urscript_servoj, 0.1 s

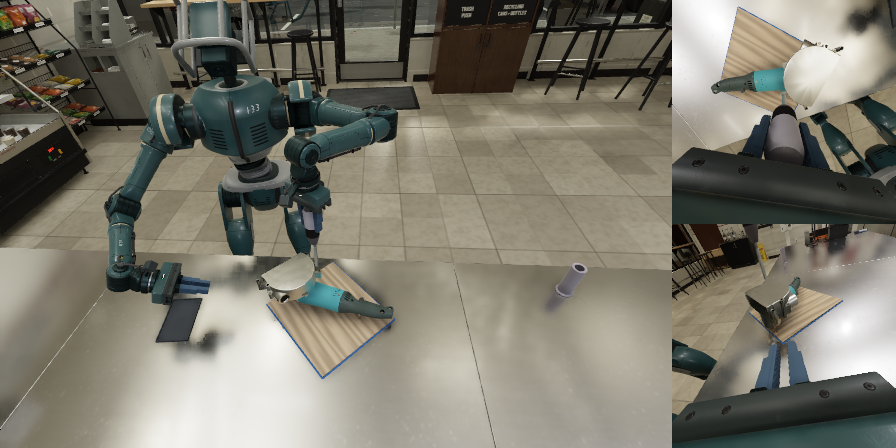R joints 37 37 -39 75 -66 71 -82, 510 -129 906, 3 92 -39, 100 -3 2, 12. L joints 97 42 -85 94 -84 99 5, 484 192 1066, 0 -1 -100, -75 -66 1, 38. Torso joints 418. Base. Camera 1115 198 1618, -74 7 -67, 14 99 -6
servoj([0.6453, 0.6455, -0.6728, 1.3155, -1.1444, 1.2321, -1.4348]) # right
rq_move(227) # right
servoj([1.6953, 0.7254, -1.4883, 1.6485, -1.4593, 1.7263, 0.0933]) # left
rq_move(168) # left
set_torso([0.418])
set_base([0.000, 0.000, 0.0000])

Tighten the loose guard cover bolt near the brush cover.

servoj([0.6446, 0.6463, -0.6725, 1.3168, -1.1443, 1.2318, -1.4352]) # right
servoj([1.6736, 0.7363, -1.4956, 1.6639, -1.4784, 1.7030, 0.0924]) # left
rq_move(255) # left
set_base([0.000, 0.000, 0.0005])
